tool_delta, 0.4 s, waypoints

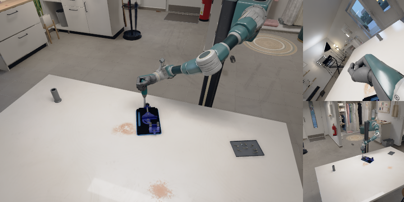R -63 664 842, -22 11 -97, -97 -3 22, 0, tips 35 65 102, 20 39 66, 5 36 69, -9 30 67, -21 28 66. Base. Camera 886, 0 66 75, 100 0 0

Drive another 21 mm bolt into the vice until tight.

R500504499500501500500t498501500i500505491m499506485r498510483l498513479 B500500500
